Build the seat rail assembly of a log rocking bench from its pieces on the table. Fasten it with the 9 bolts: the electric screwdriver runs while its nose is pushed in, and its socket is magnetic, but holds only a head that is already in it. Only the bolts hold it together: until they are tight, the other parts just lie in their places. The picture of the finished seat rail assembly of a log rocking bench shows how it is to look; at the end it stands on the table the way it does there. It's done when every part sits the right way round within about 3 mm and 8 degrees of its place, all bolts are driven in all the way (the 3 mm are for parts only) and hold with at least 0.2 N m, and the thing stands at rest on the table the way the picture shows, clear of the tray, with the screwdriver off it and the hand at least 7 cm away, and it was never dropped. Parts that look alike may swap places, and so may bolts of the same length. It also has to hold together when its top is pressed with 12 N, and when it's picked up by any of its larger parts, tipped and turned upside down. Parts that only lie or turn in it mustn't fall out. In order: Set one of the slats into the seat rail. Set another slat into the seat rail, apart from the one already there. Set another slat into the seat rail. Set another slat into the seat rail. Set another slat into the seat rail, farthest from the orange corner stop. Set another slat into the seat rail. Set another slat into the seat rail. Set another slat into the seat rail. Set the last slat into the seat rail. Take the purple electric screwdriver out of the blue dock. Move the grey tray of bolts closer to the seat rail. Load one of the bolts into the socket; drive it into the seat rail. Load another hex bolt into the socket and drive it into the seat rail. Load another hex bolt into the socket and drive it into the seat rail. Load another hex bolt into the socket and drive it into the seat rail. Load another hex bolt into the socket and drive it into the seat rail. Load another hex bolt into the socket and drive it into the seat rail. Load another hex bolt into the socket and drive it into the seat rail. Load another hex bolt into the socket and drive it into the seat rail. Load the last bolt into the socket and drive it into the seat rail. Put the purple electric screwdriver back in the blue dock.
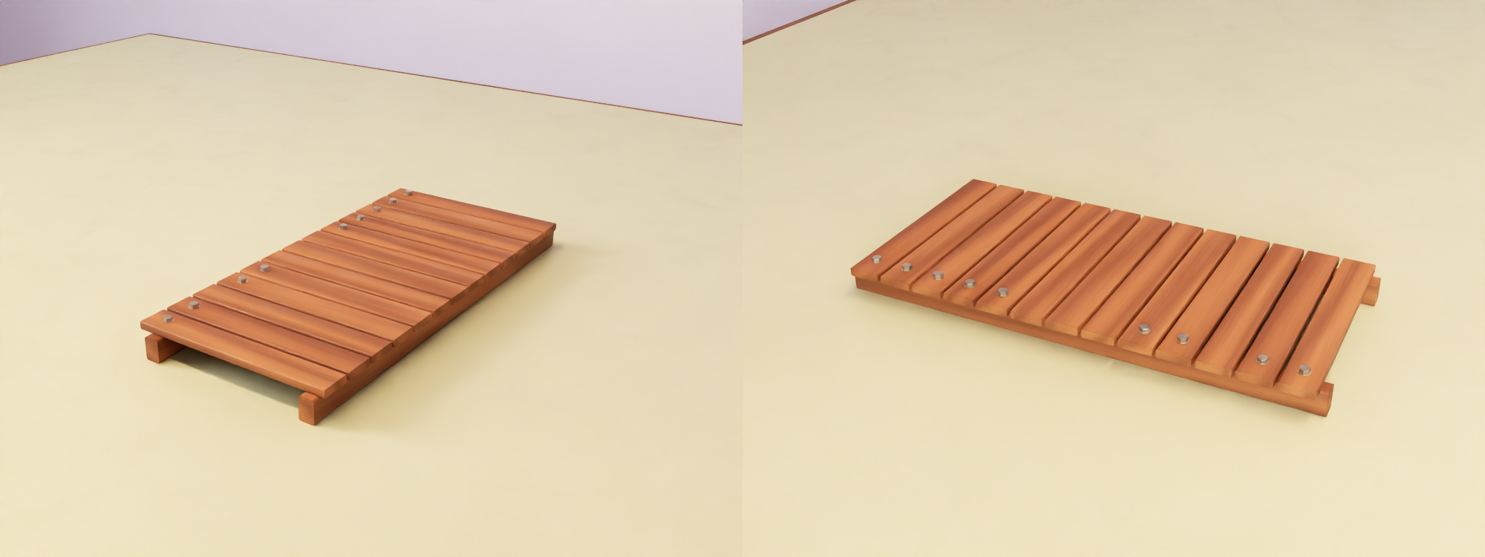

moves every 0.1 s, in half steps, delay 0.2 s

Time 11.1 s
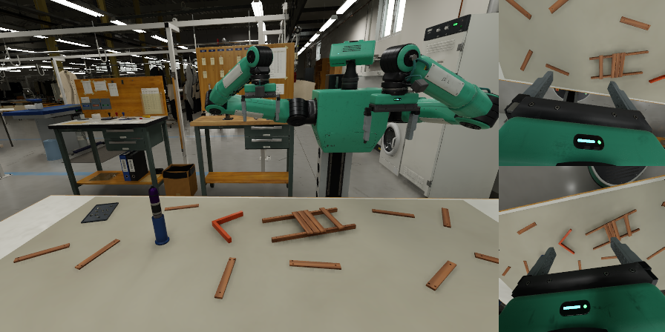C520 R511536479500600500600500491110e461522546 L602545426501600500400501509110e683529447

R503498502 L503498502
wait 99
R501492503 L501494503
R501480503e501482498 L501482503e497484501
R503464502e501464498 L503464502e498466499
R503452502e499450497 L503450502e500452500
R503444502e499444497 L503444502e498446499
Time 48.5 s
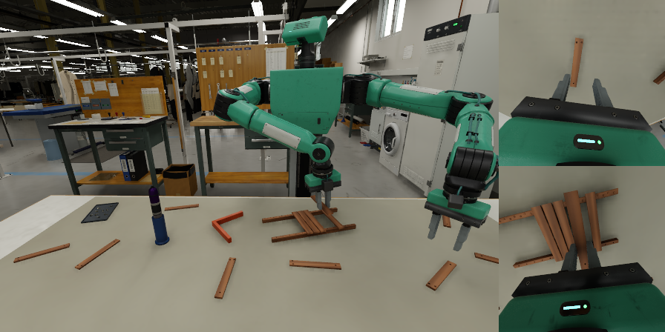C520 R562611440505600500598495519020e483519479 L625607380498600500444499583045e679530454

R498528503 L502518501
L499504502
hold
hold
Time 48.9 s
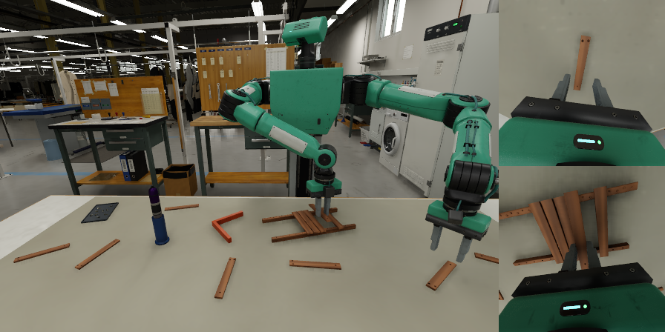C520 R562617440500600497598500520020e486521478 L625612380500600500444500583045e677531453

hold
hold
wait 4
R499504502500498500506
R499512502
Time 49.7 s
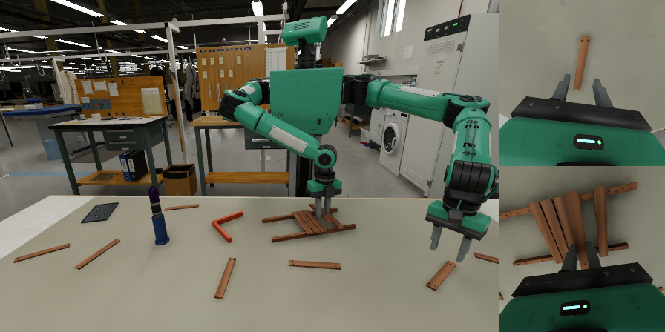C520 R562617440500600497598500520020e486521478 L625612380500600500444500583045e677531453

R499516502
R500518500502500501500
R500516500
R499510502
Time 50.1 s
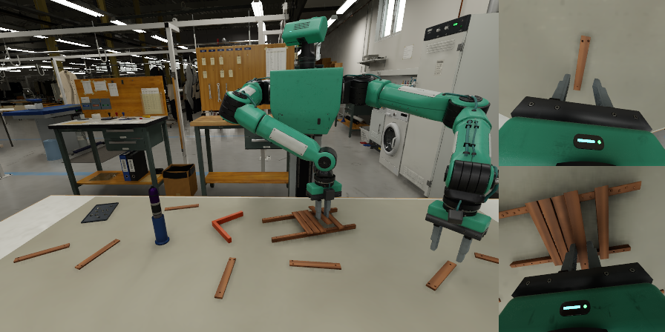C520 R562619440500600497598500521020e487523478 L625612380500600500444500583045e677531453

R498506503
R498504503
R499502502
R499502502
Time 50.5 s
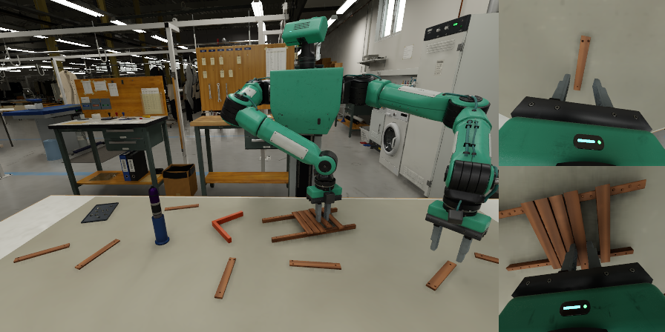C520 R562622440500600498598500521020e488525478 L625612380500600500444500583045e677531453

hold
hold
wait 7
R498500503499500497514
R498500503499500497504
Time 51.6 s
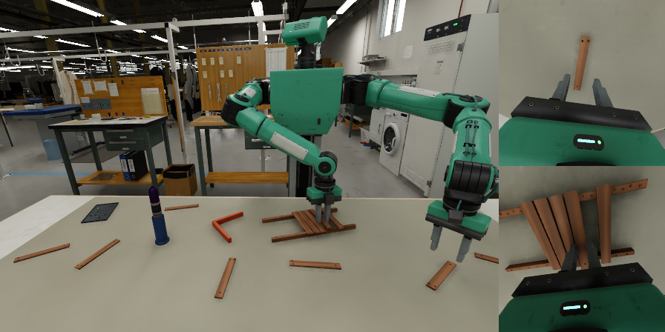C520 R562623440500600498598500521020e488525478 L625612380500600500444500583045e677531453

R499498502500500500497
hold
R501498503500500500497
hold
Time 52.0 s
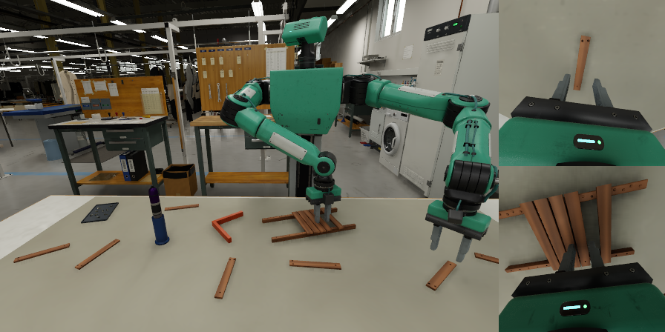C520 R562623440501600498598500521029e488525479 L625612380500600500444500583045e677531453

hold
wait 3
R499498502500500500503
hold
R499498502500500500496
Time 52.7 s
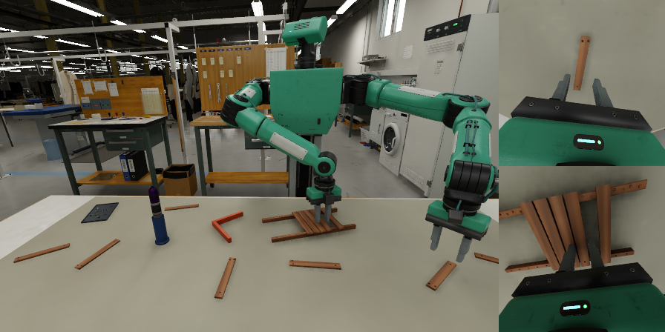C520 R562623440501600498598500521026e487525479 L625612380500600500444500583045e677531453

R499498502500500500497
hold
hold
hold
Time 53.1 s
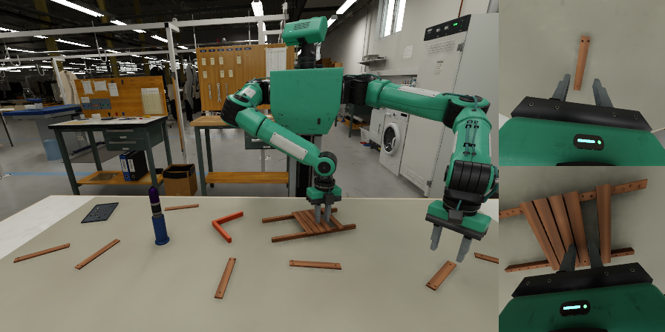C520 R562623440501600499598500521026e488526479 L625612380500600500444500583045e677531453

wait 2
R498498503498500499503
hold
R499498502500500500497 L498498503500500500487
L492508497
R501498503500500500497 L484522488
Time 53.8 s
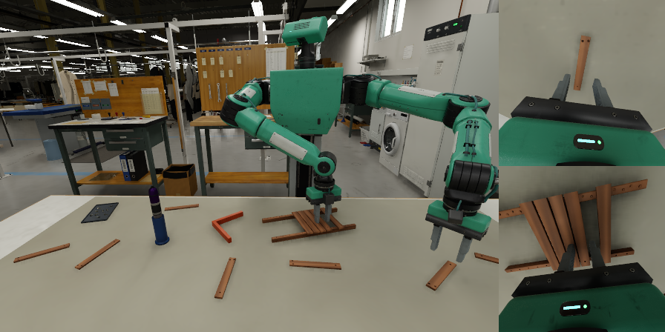C520 R562623440501600498598500521029e487525479 L625612380500600500444500583045e677531453

L477536481
L474544481498498499500
L480546487
L487546494
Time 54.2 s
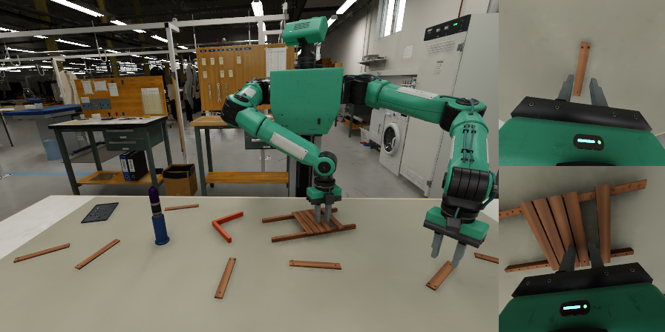C520 R562623440501600498598500521026e487525479 L622618376500600501444500583032e670535450

R499498502500500500503 L495534497
R499498502500500500503 L499522502
R498498503500500500497 L501510503
hold
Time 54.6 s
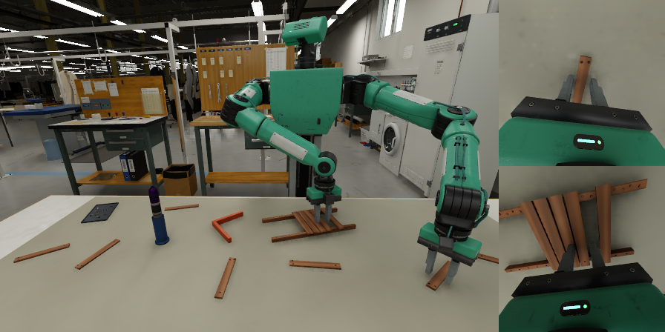C520 R562623440501600498598500521029e487525479 L620627375501600500443500582032e666540450

R499498502500500500496
hold
hold
hold
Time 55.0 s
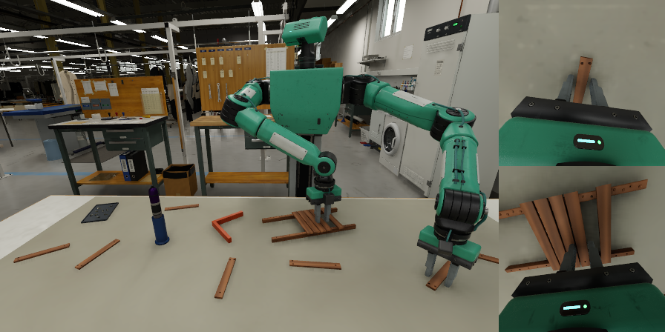C520 R562623440501600499598500521024e488526479 L620628375501600500443500582032e666540450

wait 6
L499496502500500500468
hold
hold
hold
